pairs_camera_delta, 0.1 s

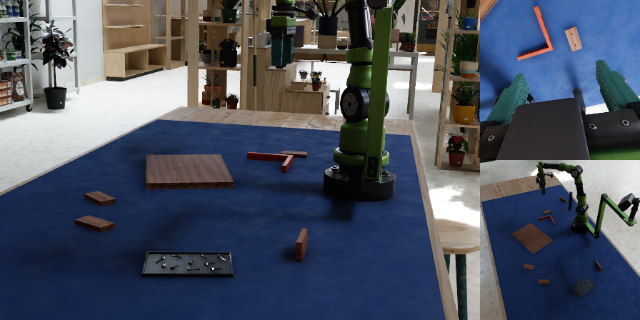R 119 -281 1842, -2 97 23, 34 -21 92, 94. Camera 434, 2 -97 -23

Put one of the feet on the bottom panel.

position x=+6 y=+27 z=+13 rotation rx=-0.3 ry=+13.6 rz=+3.2
